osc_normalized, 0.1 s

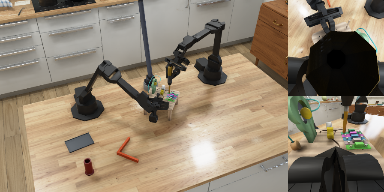R 267 -43 108, -67 63 -39, 68 74 2, 0. L 226 31 225, 16 -47 -86, -94 -34 1, 28. Camera 1589 -671 1310, -73 28 -63, 37 93 -1

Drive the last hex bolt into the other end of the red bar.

[0.000, 0.000, 0.000, 0.000, 0.000, 0.000, 1.00, 0.002, -0.002, 0.004, 0.006, 0.002, -0.001, 0.32]
